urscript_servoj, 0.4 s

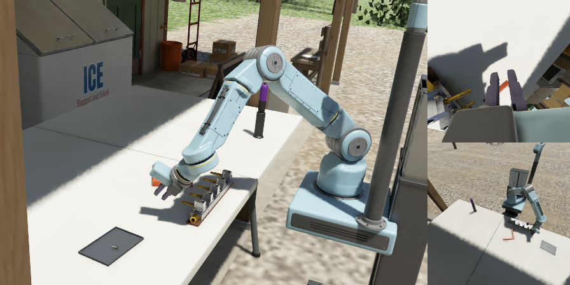R joints -36 48 23 97 -94 58 -12, 512 404 70, 58 -12 -80, 79 33 52, 14. Torso joints 455. Base. Camera -20 1524 720, 31 -88 -36, -93 -36 9
servoj([-0.6367, 0.8459, 0.3977, 1.6876, -1.6323, 1.0104, -0.2138])
rq_move(204)
set_torso([0.455])
set_base([0.000, 0.000, 0.0000])

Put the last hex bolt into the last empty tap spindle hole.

servoj([-0.7410, 0.9305, 0.3560, 1.5260, -1.6577, 1.0376, -0.5629])
